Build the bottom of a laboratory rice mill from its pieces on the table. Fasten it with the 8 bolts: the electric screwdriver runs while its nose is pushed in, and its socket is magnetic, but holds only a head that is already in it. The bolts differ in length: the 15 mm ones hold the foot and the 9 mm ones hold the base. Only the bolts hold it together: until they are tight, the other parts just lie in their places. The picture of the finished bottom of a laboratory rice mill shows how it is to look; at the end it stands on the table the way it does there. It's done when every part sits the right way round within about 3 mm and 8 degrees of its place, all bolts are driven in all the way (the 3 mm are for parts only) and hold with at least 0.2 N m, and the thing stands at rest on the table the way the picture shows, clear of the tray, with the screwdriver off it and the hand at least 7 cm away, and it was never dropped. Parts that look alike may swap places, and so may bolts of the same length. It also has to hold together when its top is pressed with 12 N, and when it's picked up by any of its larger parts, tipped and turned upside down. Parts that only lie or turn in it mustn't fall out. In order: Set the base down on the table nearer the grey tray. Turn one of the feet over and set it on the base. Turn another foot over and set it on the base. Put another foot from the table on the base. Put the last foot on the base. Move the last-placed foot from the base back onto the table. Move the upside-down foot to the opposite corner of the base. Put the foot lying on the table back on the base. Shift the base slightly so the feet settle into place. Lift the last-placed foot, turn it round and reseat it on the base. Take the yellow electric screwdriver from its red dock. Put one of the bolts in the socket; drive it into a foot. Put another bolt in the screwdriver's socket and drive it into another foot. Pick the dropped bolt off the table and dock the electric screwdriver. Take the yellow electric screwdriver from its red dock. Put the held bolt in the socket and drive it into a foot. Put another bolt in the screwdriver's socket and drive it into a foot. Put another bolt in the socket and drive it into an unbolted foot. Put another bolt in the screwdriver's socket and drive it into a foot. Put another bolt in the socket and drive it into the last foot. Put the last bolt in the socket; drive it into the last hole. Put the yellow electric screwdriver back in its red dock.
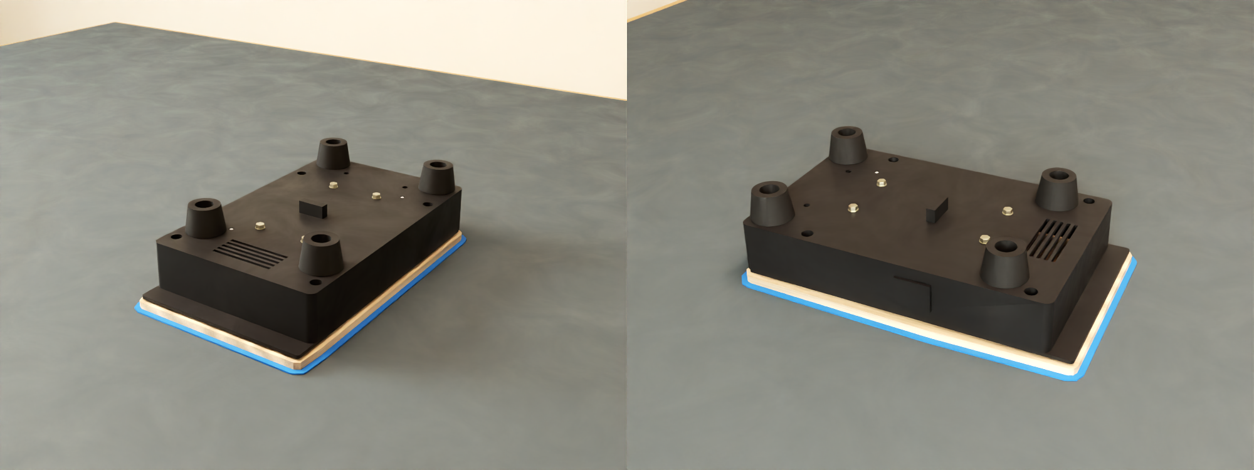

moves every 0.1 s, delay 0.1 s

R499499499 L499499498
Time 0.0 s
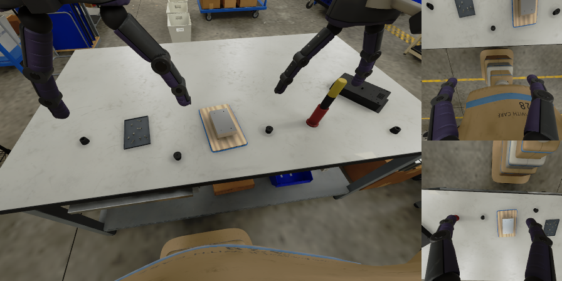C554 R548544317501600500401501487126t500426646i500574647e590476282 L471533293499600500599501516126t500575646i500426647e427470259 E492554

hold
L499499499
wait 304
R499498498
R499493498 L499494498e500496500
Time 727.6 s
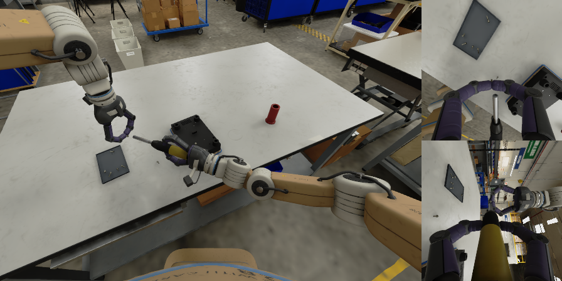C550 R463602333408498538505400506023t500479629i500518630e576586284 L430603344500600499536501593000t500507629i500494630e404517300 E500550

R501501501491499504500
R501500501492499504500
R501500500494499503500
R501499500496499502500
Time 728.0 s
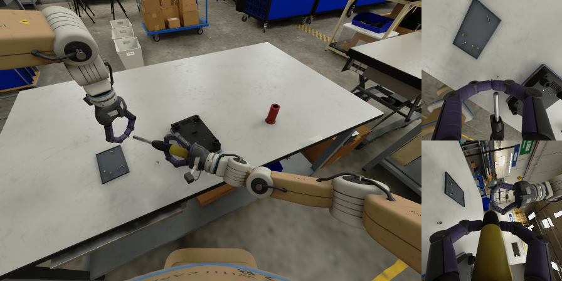C550 R463603334407497536511403521023t500479629i500518630e576587283 L430603344500600499536501593000t500507629i500494630e404517300 E500550

hold
hold
hold
hold
hold
hold
hold
hold
hold
hold
hold
hold
hold
hold
hold
hold
hold
hold
hold
Li500519484
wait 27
Li500519483
hold
hold
hold
hold
hold
hold
hold
hold
hold
hold
hold
hold
hold
hold
hold
hold
hold
L502499499t500491496
L504499499
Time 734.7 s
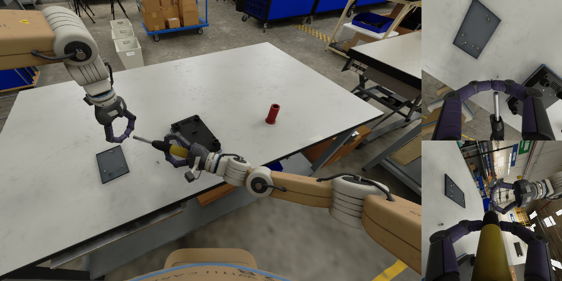C550 R463603334407497536512403523023t500479629i500518630e576587283 L430603344500600499536501593000t500507629i500494630e404517300 E500550

L507499499
L508499499
L507499499
L506499499
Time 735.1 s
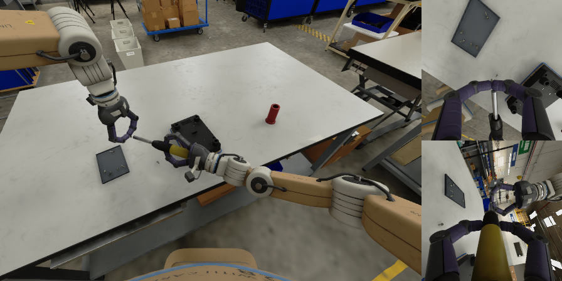C550 R463603334407497536512403523023t500479629i500518630e576587283 L432604344500600499536501593000t500506629i500493630e406517300 E500550

L504499498
L503499498
L503499498
L503498498
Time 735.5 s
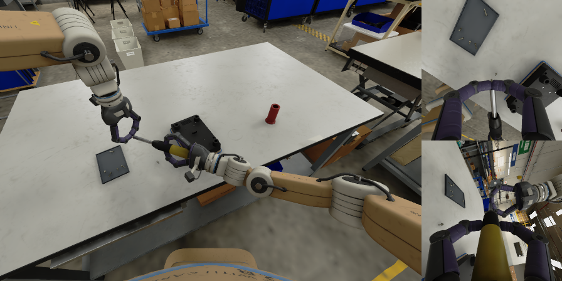C550 R463603334407497536512403523023t500479629i500518630e576587283 L434604344500600499536501593000t500506629i500493630e407517301 E500550

hold
L502498498
hold
hold
L501499498
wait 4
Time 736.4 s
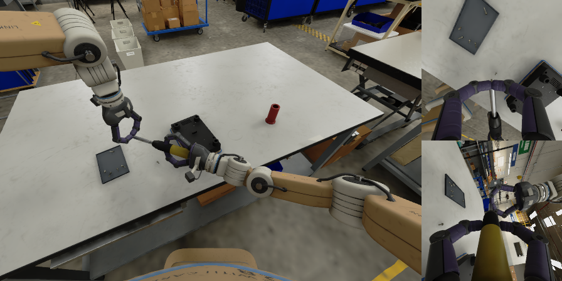C550 R463603334407497536512403523023t500479629i500518630e576587283 L435604344500600499536501593000t500507629i500493630e407517301 E500550

hold
hold
hold
hold
hold
hold
hold
hold
hold
hold
hold
hold
hold
hold
hold
hold
hold
Li500519482
hold
hold
Lt500492496
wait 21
Lt500494497i500515487
Lt500498499i500506496
Lt500501500i500499500
Lt500503500i500497500
hold
hold
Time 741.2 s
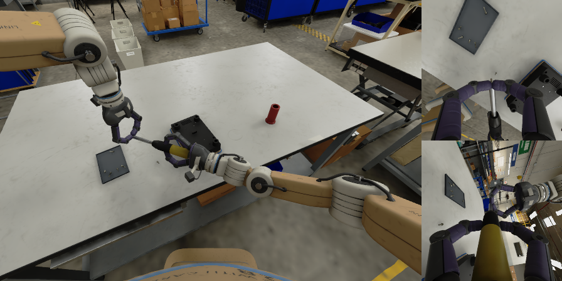C550 R463603334407497536512403523023t500479629i500518630e576587283 L435604344500600499536501593000t500508629i500492630e407517301 E500550

Lt500504500i500496500
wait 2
Li500498501
Lt500501501
L499497499
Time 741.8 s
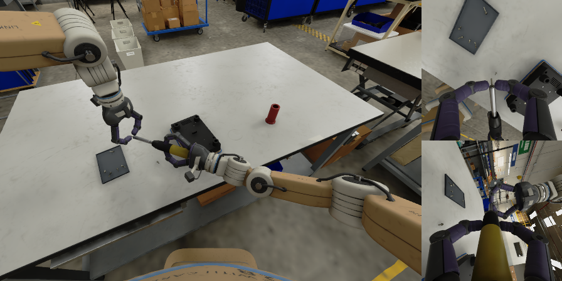C550 R463603334407497536512403523023t500479629i500518630e576587283 L435604344500600499536501593009t500513629i500487630e407517301 E500550

L497496500
R502498499 L493495501
R504498498 L489493502t500501500i500499500
R508496498500499498500 L484491504
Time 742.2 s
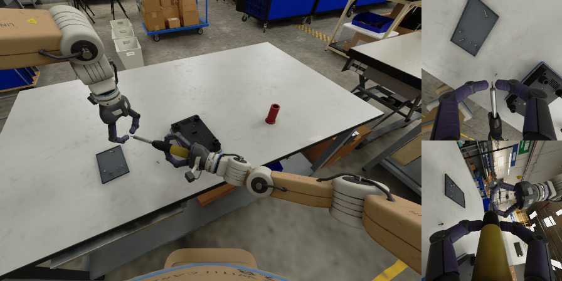C550 R463603334407497536512403523023t500479629i500518630e576587283 L432603345500600499536501593010t500514630i500487631e406517301 E500550

R514495499499498496500 L480491504500497500500t500502500i500498500
R523492501499497492500e525479512 L480494502500490500500
R530489503498495489500 L481498498500481500500t500502500i500498500e493499497
R536485505497494485500 L484502492500472500500
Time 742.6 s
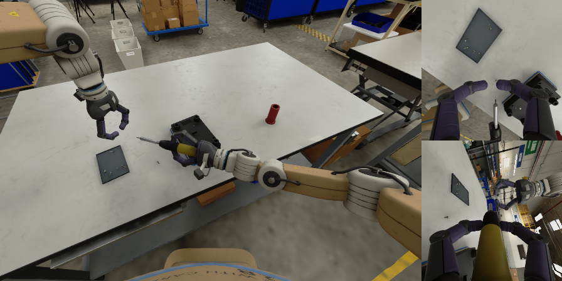C550 R470602334406505533503403524023t500479629i500518630e583583285 L424601347500600499526501596014t500516630i500485631e403516299 E500550

R540484505497493483500 L487506488500466501500
R542482508498492481500 L489508487500463501500i500499500e487507496
R540484509498491479500 L489508487500462500500e489502495
R540484510498491478500 L488508486500462500500
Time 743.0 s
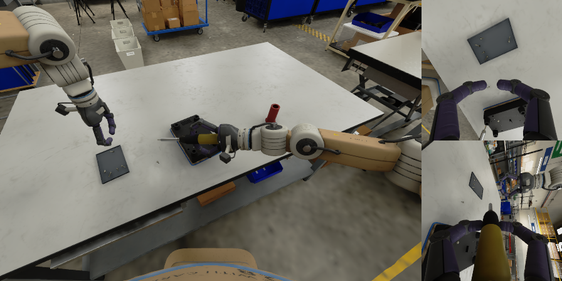C550 R487597336407530523476407527023t500479629i500518630e598565291 L418604342500600499477501597016t500517630i500484631e396517297 E500550

R540485510498491478500 L488508486500462500500
R540485510498491478500e499447510 L488508485500462500500
R539486510499491477500 L488509485500461500500e487505493
R537486510499491477500 L488509486500461500500
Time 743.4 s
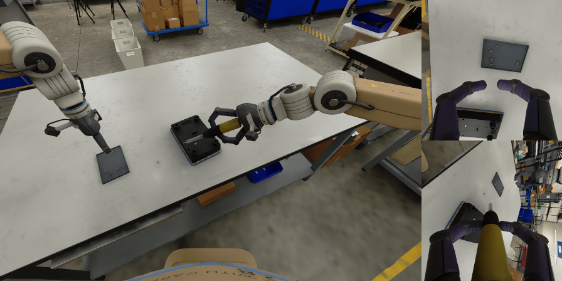C550 R504593340420559510445420524023t500479629i500518630e603545296 L413609336501600499428501569017t500517630i500484631e389521293 E500550

R535489508499491476500 L488509487500462500500e489507493
R532489506501491477500 L490507488500464500500
R530491503501491477500 L491507488500467500500
R529492502502491476500 L493505490500475500500
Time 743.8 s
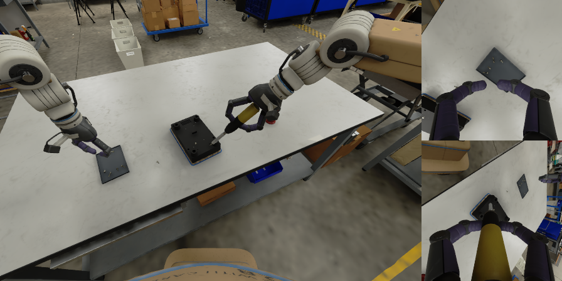C550 R519589343443582501419444515023t500479629i500518630e596525299 L408612331501600500402501520017t500517630i500484631e383522289 E500550

R529494502502492477500 L496503494500484500500
R529496501503492477500e464471500 L499501496500492500500
R529498500503491477500
R526498499504492479500
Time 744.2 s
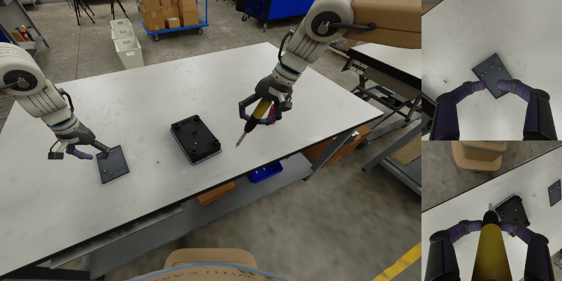C550 R532588344473596498404473502023t500479629i500518630e584512299 L407614329501600500400501499017t500517630i500484631e381524288 E500550

R522499498503494483500
R517499498503495487500 L501498499500500500500
R511499497502497491500
R506499497
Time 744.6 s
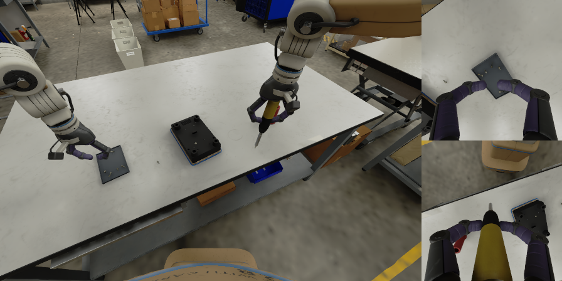C550 R541588344495600501400495493023t500479629i500518630e576506298 L407614329501600500400501499017t500517630i500484631e381524288 E500550

R503499498
hold
hold
R501498498
B501500506
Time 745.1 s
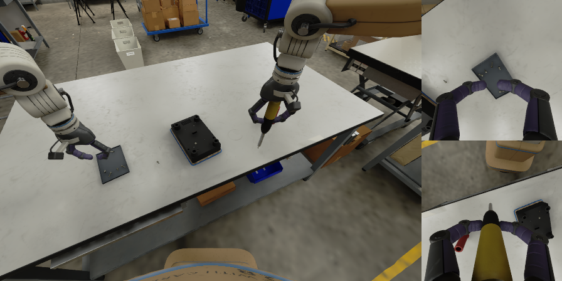C550 R542588344498600501400498493023t500479629i500518630e574505298 L407614329501600500400501500017t500517630i500484631e381524288 E500550

B503501521
B506502538
B508503552
B509503559
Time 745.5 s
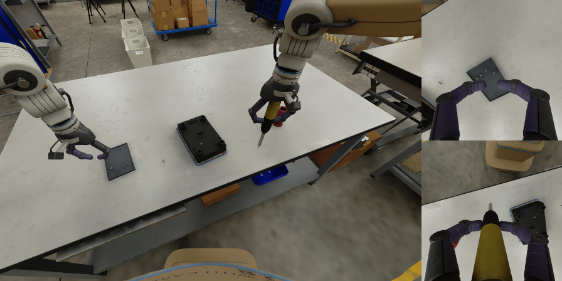C550 R542588344498600501400498493023t500479629i500518630e574505299 L406614329500600500400500500017t500517630i500484631e380524288 E500550

B509503561
B508503557
B506502543
B504501528
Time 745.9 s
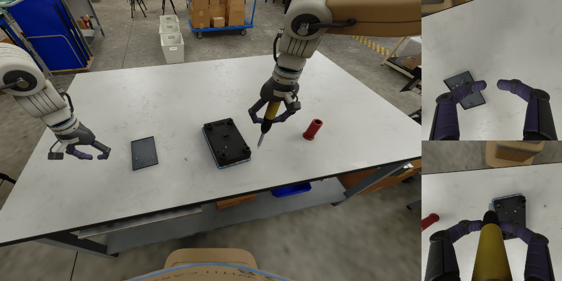C550 R542588344498600501400498493023t500479629i500518630e575505298 L407614329501600500400501500017t500517630i500484631e381524287 E500550

hold
hold
hold
hold
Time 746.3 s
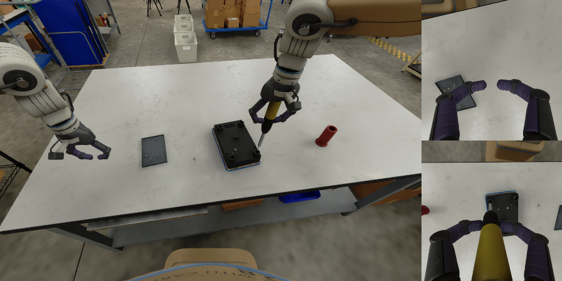C550 R542588344498600501400498493023t500479629i500518630e575505298 L407614329501600500400501500017t500517630i500484631e381524288 E500550

hold
hold
hold
hold
hold
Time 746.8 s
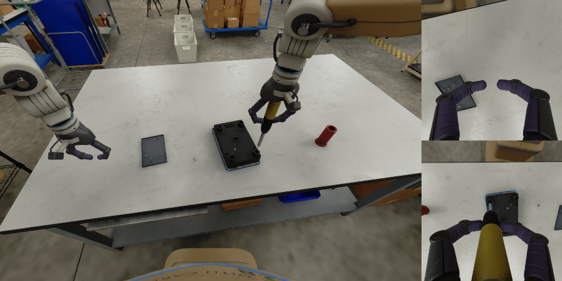C550 R542588344498600501400498493023t500479629i500518630e574505298 L407614329501600500400501500017t500517630i500484631e381524288 E500550

hold
hold
hold
hold
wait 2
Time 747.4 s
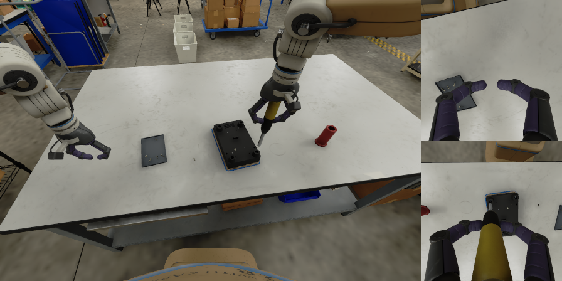C550 R542588344498600501400498493023t500479629i500518630e574505298 L407614329501600500400501500017t500517630i500484631e381524288 E500550

hold
hold
hold
hold
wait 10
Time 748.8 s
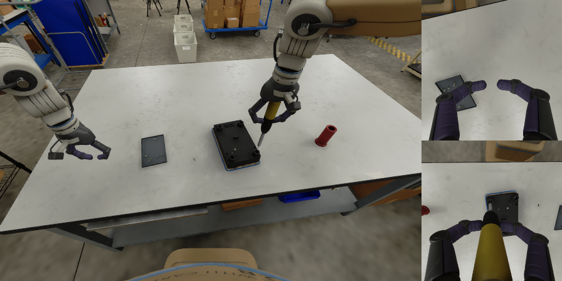C550 R542588344498600501400498493023t500479629i500518630e574505298 L407614329501600500400501500017t500517630i500484631e381524288 E500550

hold
hold
hold
hold
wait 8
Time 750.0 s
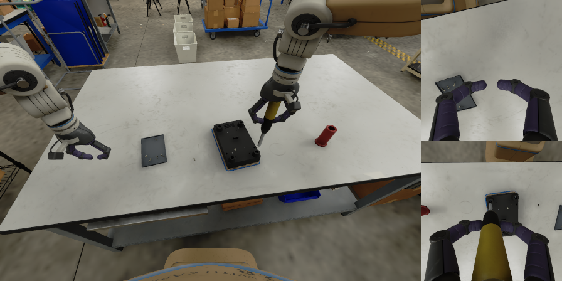C550 R542588344498600501400498493023t500479629i500518630e574505298 L407614329501600500400501500017t500517630i500484631e381524288 E500550

hold
hold
hold
hold
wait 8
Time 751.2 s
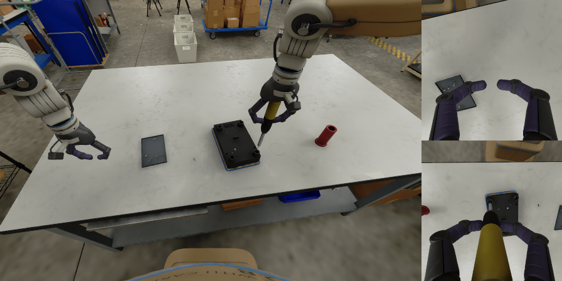C550 R542588344498600501400498493023t500479629i500518630e574505298 L407614329501600500400501500017t500517630i500484631e381524288 E500550

hold
hold
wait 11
R501499498
R501501498
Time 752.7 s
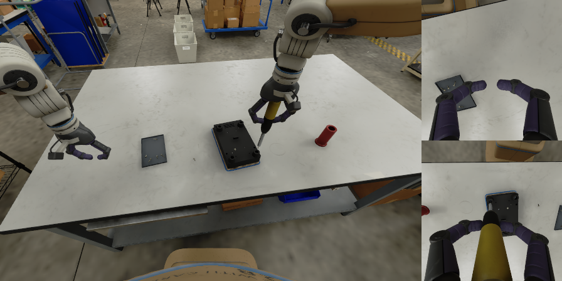C550 R542588344498600501400498493023t500479629i500518630e574505298 L407614329501600500400501500017t500517630i500484631e381524288 E500550

R501504498
R501508497
R501510497
R501509498501499500500
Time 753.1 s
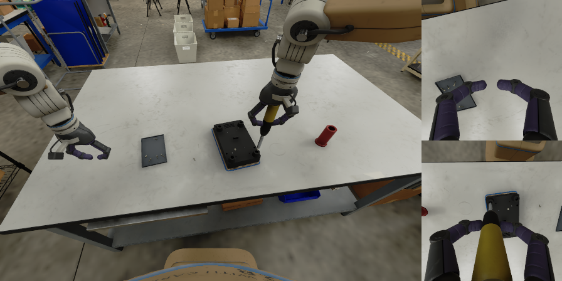C550 R542591344498600501400498493023t500479629i500518630e575507299 L407614329501600500400501500017t500517630i500484631e381524288 E500550

R501508498
R501505498500500500500
R501502498
hold
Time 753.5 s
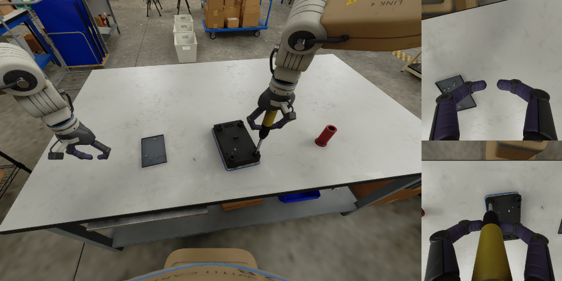C550 R542595343498600501400498492023t500479629i500518630e575509300 L407614329501600500400501500017t500517630i500484631e381524288 E500550

hold
hold
hold
hold
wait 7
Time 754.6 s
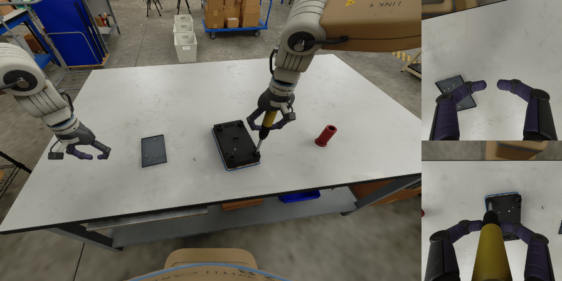C550 R542595343498600501400498492023t500479629i500518630e575509300 L407614329501600500400501500017t500517630i500484631e381524288 E500550

hold
hold
hold
hold
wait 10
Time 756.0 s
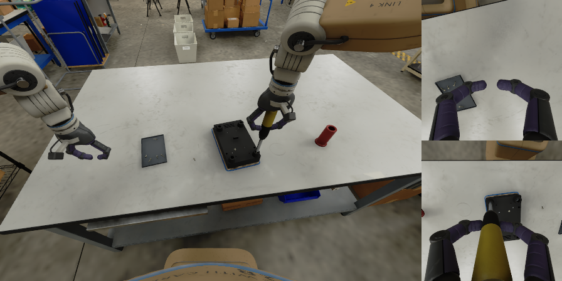C550 R542595343498600501400498492023t500479629i500518630e575509300 L407614329501600500400501500017t500517630i500484631e381524288 E500550

hold
hold
hold
hold
hold
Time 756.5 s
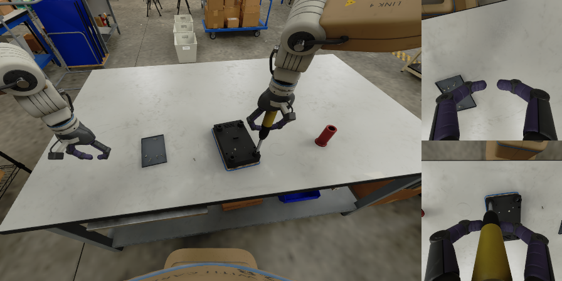C550 R542595343498600501400498492023t500479629i500518630e575509300 L407614329501600500400501500017t500517630i500484631e381524288 E500550

Rt500519489
hold
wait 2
Rt500519488
hold
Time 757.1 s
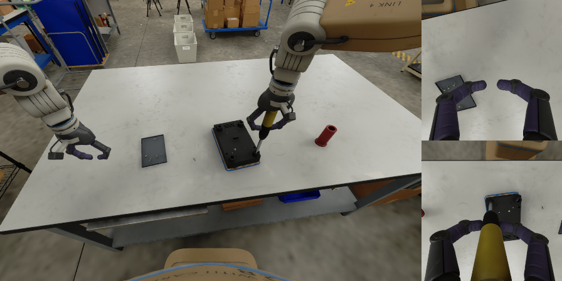C550 R542595343498600501400498492023t500479630i500518630e575509300 L407614329501600500400501500017t500517630i500484631e381524288 E500550

hold
hold
hold
hold
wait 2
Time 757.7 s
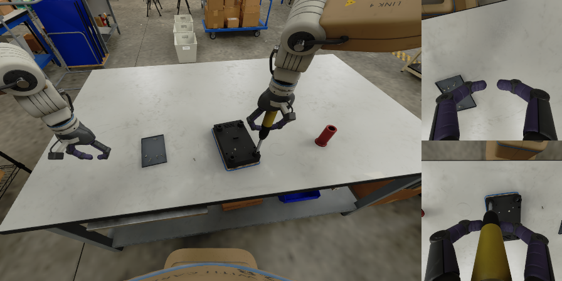C550 R542595343498600501400498492023t500479629i500518630e575509300 L407614329501600500400501500017t500517630i500484631e381524288 E500550

hold
hold
hold
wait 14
R502499499
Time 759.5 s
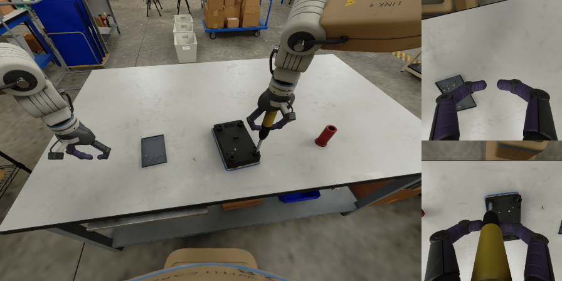C550 R542595343498600501400498492023t500479629i500518630e575509300 L407614329501600500400501500017t500517630i500484631e381524288 E500550

R502500499
R501500499
R501501499
R501501499
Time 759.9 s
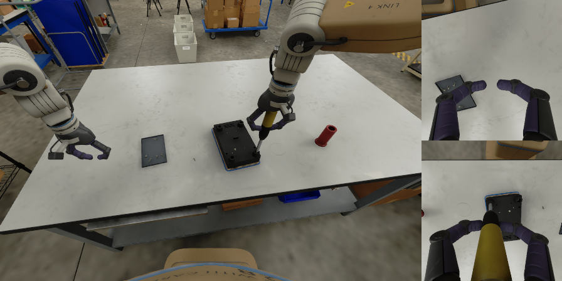C550 R542596344498600501400498492023t500479629i500518630e575510300 L407614329501600500400501500017t500517630i500484631e381524288 E500550

R501501498
R501501498
R501501498
R502501498
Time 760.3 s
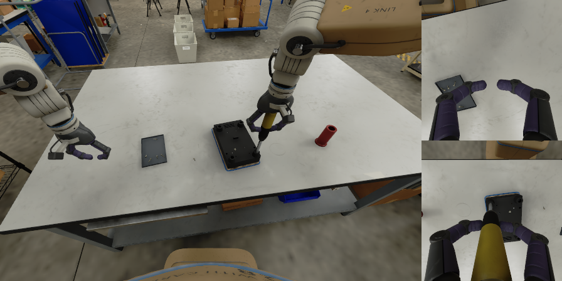C550 R542597344498600501400498492023t500479629i500518630e575511300 L407614329501600500400501500017t500517630i500484631e381524288 E500550

R502502498
R501502499
R501498498
hold
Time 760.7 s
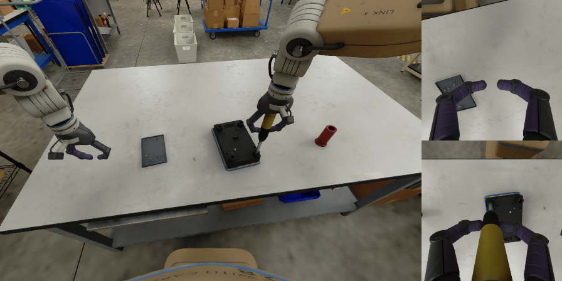C550 R542598344498600501400498492023t500479629i500518630e576511301 L407614329501600500400501500017t500517630i500484631e381524288 E500550

hold
R501498499
hold
hold
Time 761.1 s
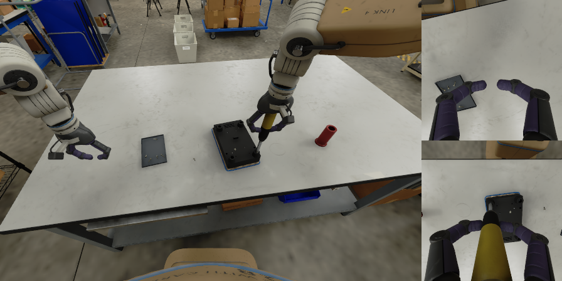C550 R542598344498600501400498492023t500479629i500518630e576511300 L407614329501600500400501500017t500517630i500484631e381524288 E500550

hold
R501500498
R501503498
R502506498
R502506499
hold
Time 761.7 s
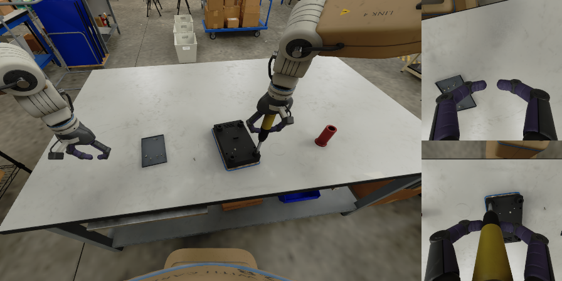C550 R542599344498600501400498492023t500479629i500518630e576512301 L407614329501600500400501500017t500517630i500484631e381524288 E500550

R501504498
R501504498
R502505498
Rt500519489
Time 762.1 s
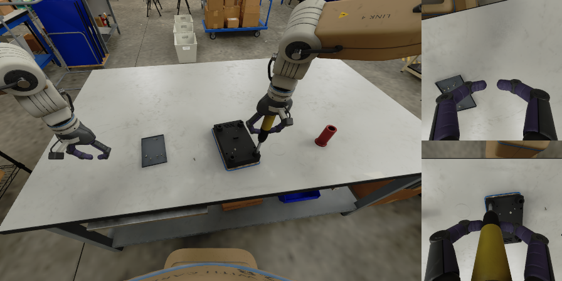C550 R542600344498600501400498492023t500479629i500518630e576512301 L407614329501600500400501500017t500517630i500484631e381524288 E500550

R501505498
R501505498
Ri500471481
R502506498
